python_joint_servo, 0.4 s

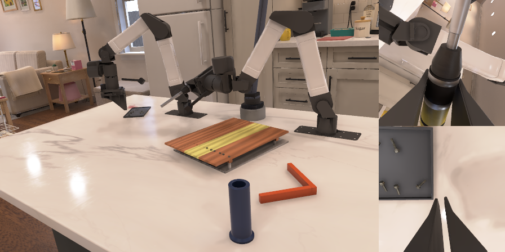R joints -56 9 111 59 87 -10, 210 -519 52, 6 1 -100, 71 70 5, 8. L joints 67 14 135 -57 42 -70, 161 -178 155, -41 -91 -3, 33 -18 93, 31. Camera 1110 585 411, -73 -60 -32, -61 79 -10
right.servo_j([-0.978, 0.153, 1.934, 1.030, 1.514, -0.182])
right.gripper.move(0.008)
left.servo_j([1.161, 0.245, 2.362, -0.987, 0.741, -1.228])
left.gripper.move(0.031)

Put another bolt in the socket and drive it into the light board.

right.servo_j([-1.166, 0.202, 1.916, 1.026, 1.560, -0.312])
left.gripper.move(0.026)
